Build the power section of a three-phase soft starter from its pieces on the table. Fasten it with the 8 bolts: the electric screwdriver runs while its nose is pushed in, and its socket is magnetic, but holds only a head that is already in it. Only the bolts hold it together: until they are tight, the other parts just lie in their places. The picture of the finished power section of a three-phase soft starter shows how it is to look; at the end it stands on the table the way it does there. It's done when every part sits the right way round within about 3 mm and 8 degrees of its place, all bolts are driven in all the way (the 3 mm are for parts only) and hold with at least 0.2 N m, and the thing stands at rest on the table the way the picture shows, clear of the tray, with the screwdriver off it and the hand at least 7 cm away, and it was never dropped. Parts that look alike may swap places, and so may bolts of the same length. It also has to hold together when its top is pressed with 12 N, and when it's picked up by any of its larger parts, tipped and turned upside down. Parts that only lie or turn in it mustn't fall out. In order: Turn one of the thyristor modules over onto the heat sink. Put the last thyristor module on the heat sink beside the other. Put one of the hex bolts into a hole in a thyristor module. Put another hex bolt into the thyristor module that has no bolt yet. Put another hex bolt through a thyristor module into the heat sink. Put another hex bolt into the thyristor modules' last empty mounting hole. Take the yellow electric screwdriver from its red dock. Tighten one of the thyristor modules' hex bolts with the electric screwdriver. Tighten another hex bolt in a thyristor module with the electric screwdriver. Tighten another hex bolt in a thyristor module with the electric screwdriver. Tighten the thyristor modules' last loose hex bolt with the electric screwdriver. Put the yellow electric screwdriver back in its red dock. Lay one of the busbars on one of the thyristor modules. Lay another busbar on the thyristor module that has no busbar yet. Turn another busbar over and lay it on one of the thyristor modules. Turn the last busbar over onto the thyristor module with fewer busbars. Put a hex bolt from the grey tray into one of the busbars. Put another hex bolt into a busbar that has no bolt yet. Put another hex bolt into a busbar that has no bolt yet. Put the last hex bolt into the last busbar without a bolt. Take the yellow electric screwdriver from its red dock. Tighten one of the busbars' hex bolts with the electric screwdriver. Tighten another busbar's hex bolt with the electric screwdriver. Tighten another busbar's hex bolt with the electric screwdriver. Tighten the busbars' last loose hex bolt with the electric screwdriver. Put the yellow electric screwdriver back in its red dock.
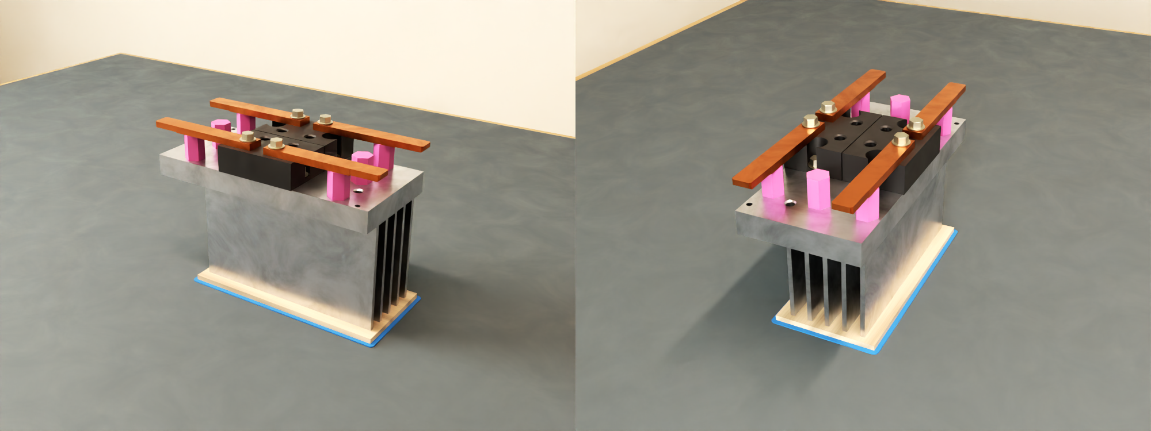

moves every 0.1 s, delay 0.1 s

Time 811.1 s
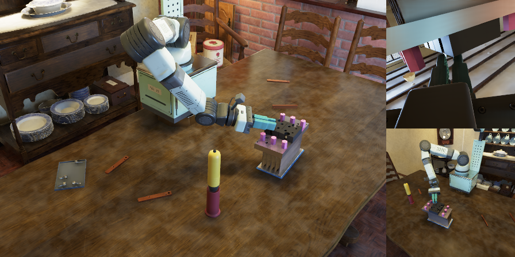C533 R567678524598519494507494600010e462601516

hold
R499500500
hold
hold
hold
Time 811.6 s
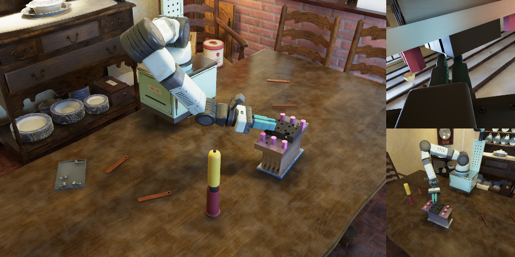C533 R566678524598519494507494600010e462601516

hold
hold
hold
hold
hold
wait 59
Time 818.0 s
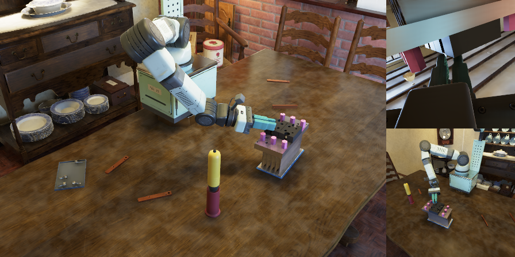C533 R566678524598519494507494600010e462601516

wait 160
R500500501
R500501501
hold
hold
hold
hold
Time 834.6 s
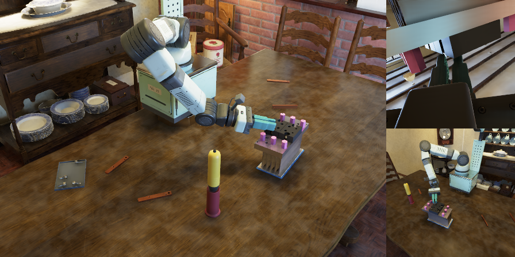C533 R567679524598519494507494600010e462601516

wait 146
R500501500
hold
hold
hold
hold
hold
hold
hold
hold
hold
hold
R500501500501500500514
R500501500501500500507
hold
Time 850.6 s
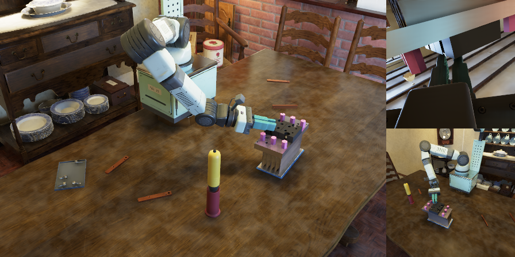C533 R567679524598519494507494600010e462602516

hold
hold
hold
hold
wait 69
R499498500500500501500
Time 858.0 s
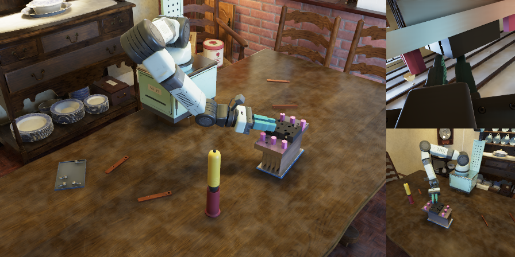C533 R567679524598519494507494600017e462602516

R497490500499500501500e495489504
R494482498496500502505
R489480492491500506500
R487484487487500509500
R487489484486499510500
